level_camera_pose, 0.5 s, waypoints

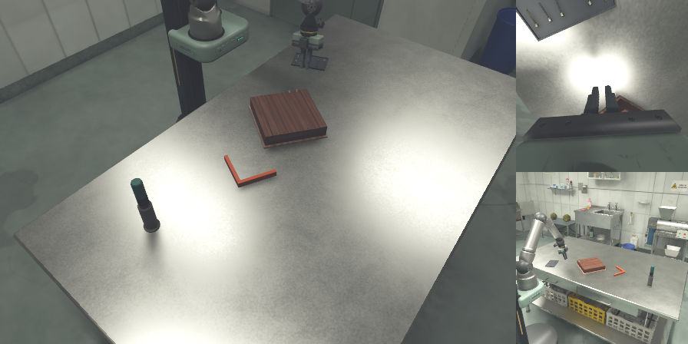R 190 854 1321, -4 97 -24, 85 -9 -52, 11. Base. Camera 933, 0 75 66, 100 0 0
R548714580496597476585491448011 B500500500

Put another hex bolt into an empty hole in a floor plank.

R566720618474570433591496460011
